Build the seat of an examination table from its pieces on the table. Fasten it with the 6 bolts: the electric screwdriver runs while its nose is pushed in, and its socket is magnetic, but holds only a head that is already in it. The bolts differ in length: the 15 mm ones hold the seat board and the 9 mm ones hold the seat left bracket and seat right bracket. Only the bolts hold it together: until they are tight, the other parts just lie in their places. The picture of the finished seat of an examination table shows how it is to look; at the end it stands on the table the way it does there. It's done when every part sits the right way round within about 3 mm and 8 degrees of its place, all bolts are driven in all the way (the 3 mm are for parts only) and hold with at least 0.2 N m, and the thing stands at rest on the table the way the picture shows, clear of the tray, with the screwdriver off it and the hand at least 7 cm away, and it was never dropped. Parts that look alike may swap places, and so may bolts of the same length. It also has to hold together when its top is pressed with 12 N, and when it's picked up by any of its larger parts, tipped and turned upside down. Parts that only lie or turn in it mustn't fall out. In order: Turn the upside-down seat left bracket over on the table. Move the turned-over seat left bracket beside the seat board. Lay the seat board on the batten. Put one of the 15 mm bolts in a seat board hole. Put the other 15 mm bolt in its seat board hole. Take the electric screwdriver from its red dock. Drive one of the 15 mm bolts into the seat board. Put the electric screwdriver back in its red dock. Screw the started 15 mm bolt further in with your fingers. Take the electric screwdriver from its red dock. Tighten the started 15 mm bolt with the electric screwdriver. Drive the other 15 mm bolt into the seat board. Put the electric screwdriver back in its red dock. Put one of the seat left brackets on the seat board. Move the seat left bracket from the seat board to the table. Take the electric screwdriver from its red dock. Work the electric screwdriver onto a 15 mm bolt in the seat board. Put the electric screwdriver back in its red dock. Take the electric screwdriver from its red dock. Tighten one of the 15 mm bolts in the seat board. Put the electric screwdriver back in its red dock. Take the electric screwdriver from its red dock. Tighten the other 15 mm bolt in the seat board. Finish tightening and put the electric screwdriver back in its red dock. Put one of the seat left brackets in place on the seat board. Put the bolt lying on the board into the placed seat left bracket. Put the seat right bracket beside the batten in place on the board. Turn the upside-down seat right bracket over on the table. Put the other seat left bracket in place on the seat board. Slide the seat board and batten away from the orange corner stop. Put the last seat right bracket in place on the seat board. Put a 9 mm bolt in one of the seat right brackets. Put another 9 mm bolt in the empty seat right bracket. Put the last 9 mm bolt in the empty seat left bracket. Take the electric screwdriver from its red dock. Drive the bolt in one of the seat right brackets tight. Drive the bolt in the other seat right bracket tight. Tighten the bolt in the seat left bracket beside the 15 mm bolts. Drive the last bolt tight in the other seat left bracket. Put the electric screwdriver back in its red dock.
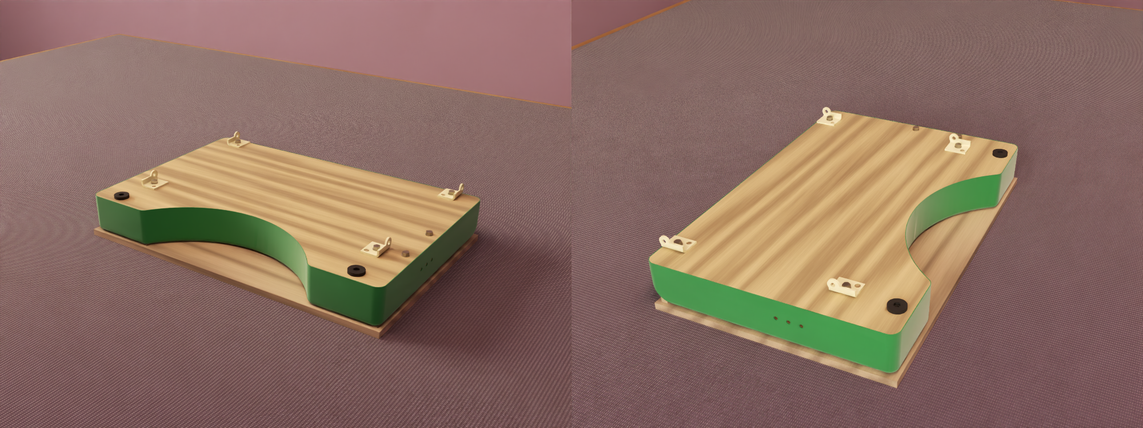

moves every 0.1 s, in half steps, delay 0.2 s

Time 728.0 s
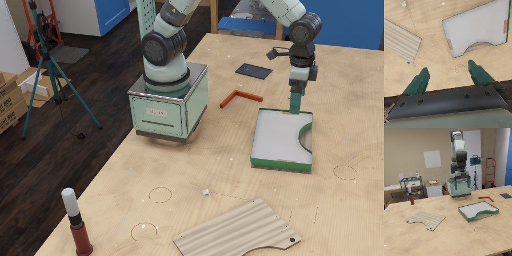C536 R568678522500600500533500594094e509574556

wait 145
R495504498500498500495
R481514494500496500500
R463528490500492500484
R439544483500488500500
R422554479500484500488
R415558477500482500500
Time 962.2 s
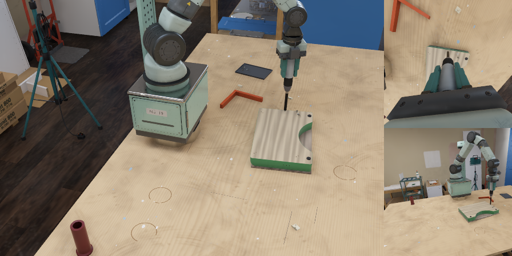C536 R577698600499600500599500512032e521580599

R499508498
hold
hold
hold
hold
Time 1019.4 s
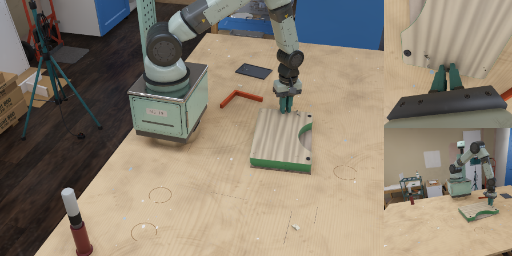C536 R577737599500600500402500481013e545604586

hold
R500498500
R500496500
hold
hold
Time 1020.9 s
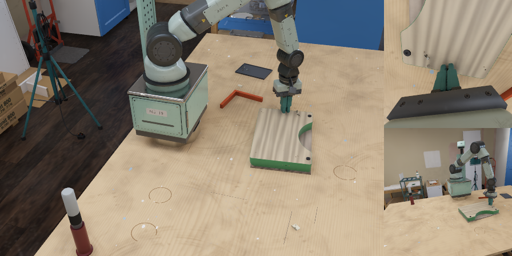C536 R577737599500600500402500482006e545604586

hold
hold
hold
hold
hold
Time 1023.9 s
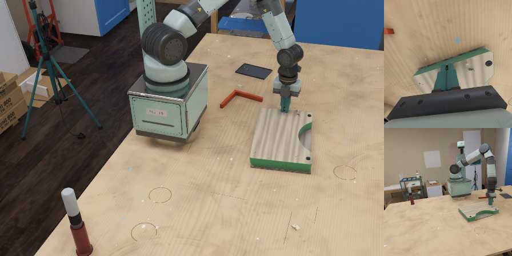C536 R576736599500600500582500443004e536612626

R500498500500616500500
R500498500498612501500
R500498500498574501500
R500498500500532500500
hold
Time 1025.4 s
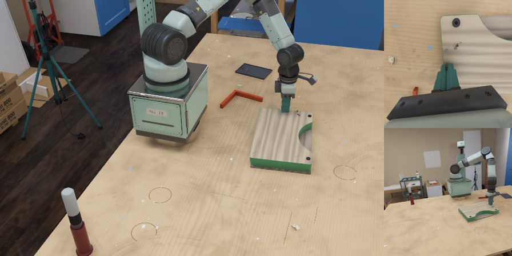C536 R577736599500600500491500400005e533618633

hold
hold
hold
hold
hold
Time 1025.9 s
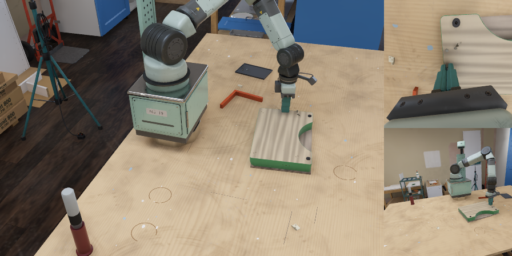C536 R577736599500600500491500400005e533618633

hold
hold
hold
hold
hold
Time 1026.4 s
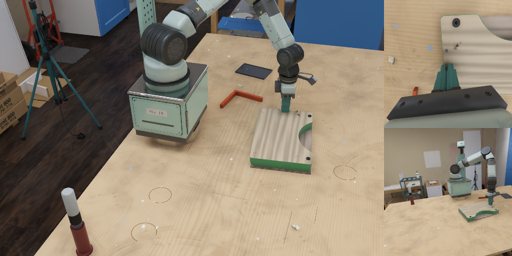C536 R577736599500600500491500400005e533618633

hold
hold
hold
hold
hold
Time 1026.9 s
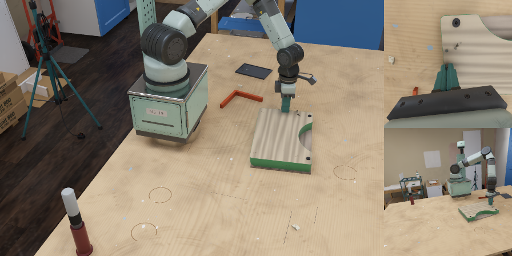C536 R577736599500600500491500400005e533618633

hold
hold
hold
hold
hold
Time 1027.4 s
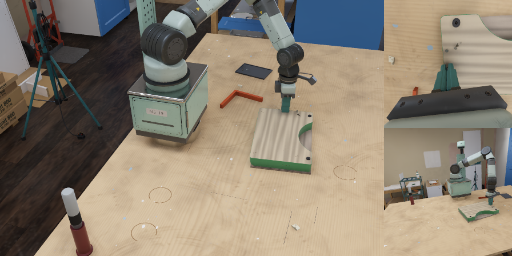C536 R577736599500600500491500400005e533618633

hold
hold
hold
hold
hold
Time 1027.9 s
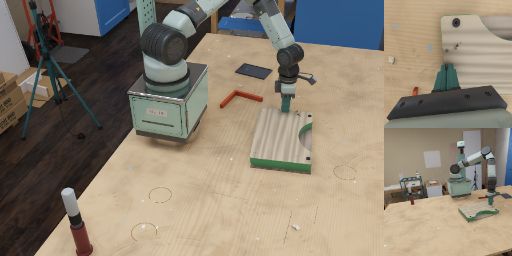C536 R577736599500600500491500400005e533618633

hold
hold
hold
R500498500500500500514
R500498500500500500508
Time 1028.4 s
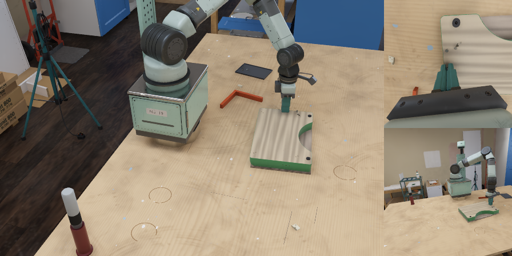C536 R577736599500600500491500400005e533618633

hold
hold
hold
hold
R500500500500490500500
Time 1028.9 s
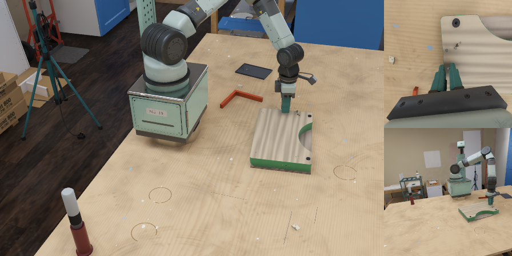C536 R577736599500600500491500400013e533617633

R499500498500458500500
R499500498500424500500
R500500500500406500500e507486483
R500500500500400500500
R501500502500400500500
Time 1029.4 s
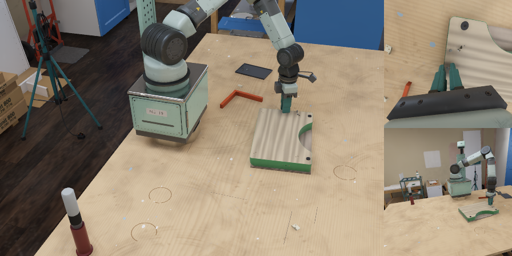C536 R577736599500600500526500404013e534615630

R500500500499410498500
R500504500500446500500
R500506500500478500500
hold
hold
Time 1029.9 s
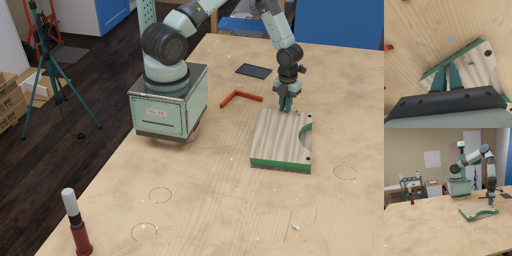C536 R577737599500600500582500442013e536612626

R499500498500502500487
hold
R500500500500500500500
hold
hold
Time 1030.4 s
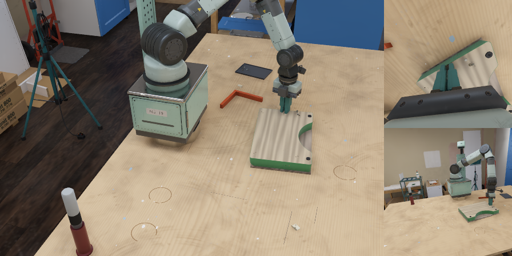C536 R577737599500600500582500442005e536612625

hold
R500496500
hold
hold
R500496500
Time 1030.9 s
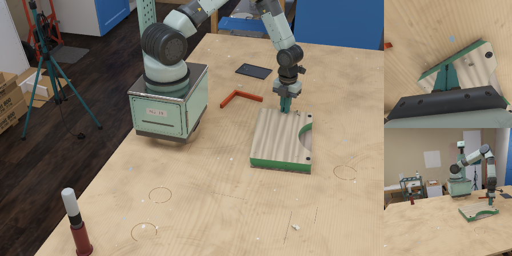C536 R577737599500600499582500443005e536612626

hold
hold
hold
hold
hold
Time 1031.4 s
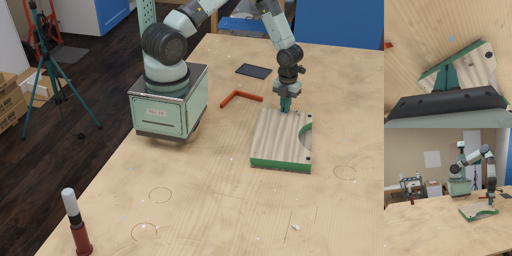C536 R577737599500600500582500443005e536612625

hold
R500496500500512500500
R500498500500546500500
R500498500500578500500e491516529
R500498500500596500500
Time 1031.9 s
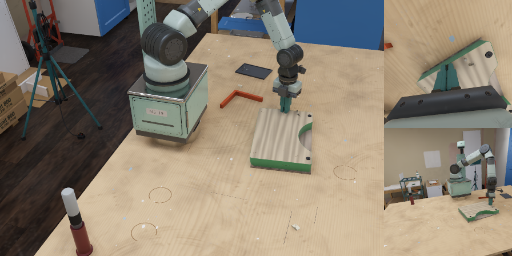C536 R577737599500600500578500438005e536613626

R500498500500600500500
R500498500500598500500
R502500499498586501500
R501500497498552501500e493514517
R501500497500520500500
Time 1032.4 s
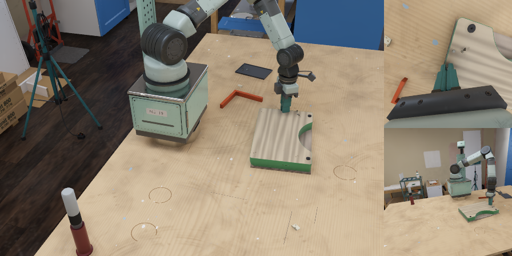C536 R577736599500600500507500400005e534617633

hold
hold
hold
hold
hold
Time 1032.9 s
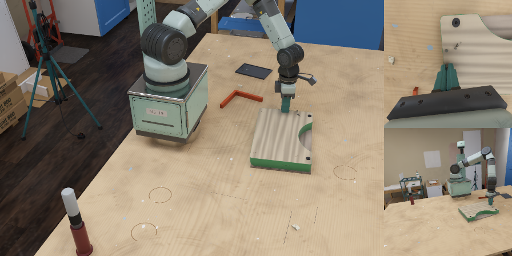C536 R577736599500600501491501400005e533618634

hold
hold
hold
hold
hold
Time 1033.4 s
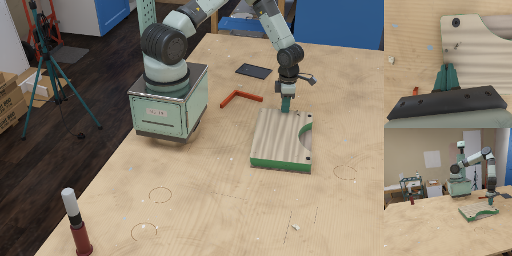C536 R577736599500600501491501400005e533618634

hold
hold
hold
hold
hold
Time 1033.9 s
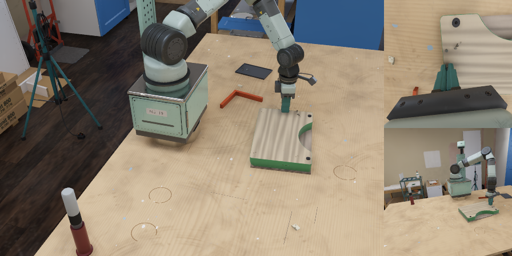C536 R577736599500600501491501400005e533618634

hold
hold
hold
hold
hold
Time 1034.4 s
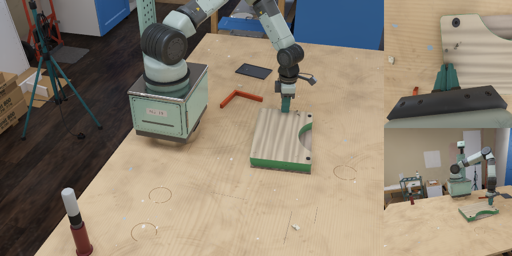C536 R577736599500600501491501400005e533618634

hold
hold
hold
hold
hold
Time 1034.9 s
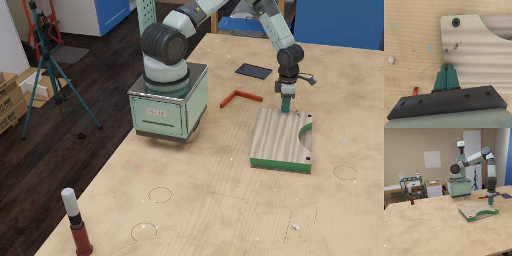C536 R577736599500600501491501400005e533618634

hold
hold
hold
hold
hold
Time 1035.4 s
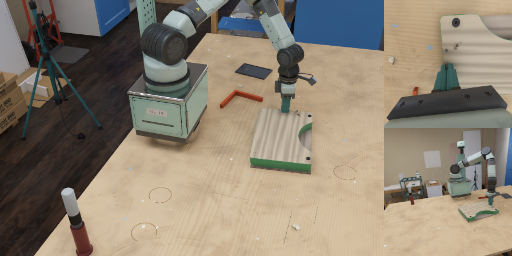C536 R577736599500600501491501400005e533618634

hold
hold
hold
hold
hold
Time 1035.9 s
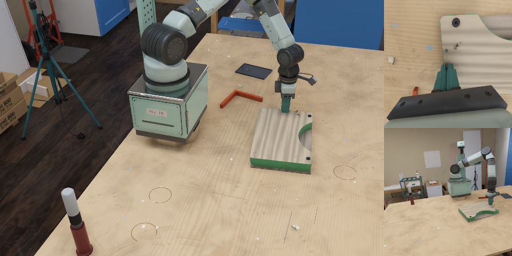C536 R577736599500600501491501400005e533618634

hold
hold
hold
R499500498497498499514
R499500498497498499508
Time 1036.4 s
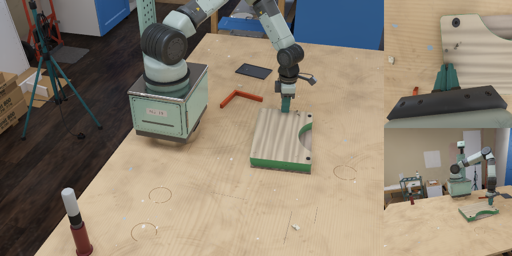C536 R577736599500600501491501400005e533618634

hold
R500500500500500500500
R500500500500494500500
R500500500500458500500
R500500500500418500500
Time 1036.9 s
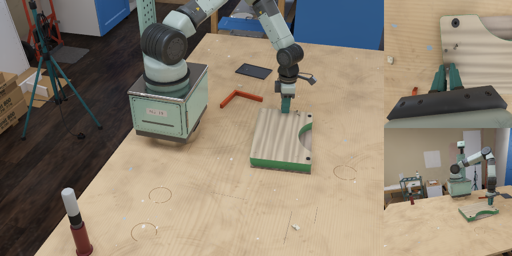C536 R577736599500600500491500400013e533618634

R500500500500396500500e508482476
R500500500500392500500
R501500502500392500500
R501498502500392500500
R501500502500392500500e509482471
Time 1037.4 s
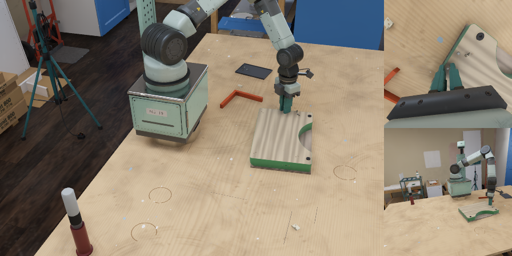C536 R577737599500600499563499422013e535613627

R502500499500394500500
R499500498501390502500
R499498498501398502500
R500502500500434500500
R500506500500474500500
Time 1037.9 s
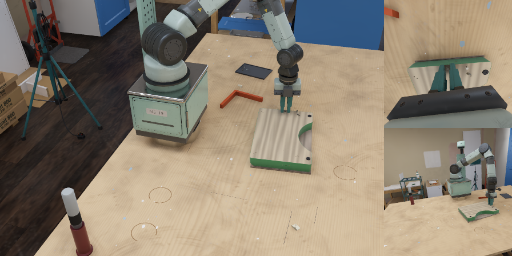C536 R577736599500600499600500507013e538608619

R500506500
R500504500
hold
hold
R500502500500500500487
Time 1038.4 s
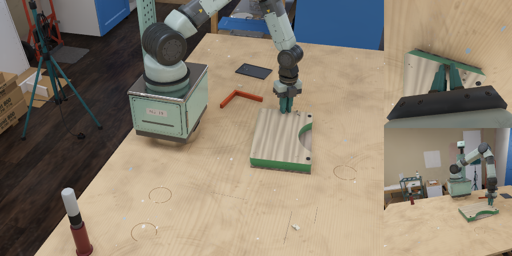C536 R577737599500600499596500527013e539608617

hold
hold
hold
hold
hold
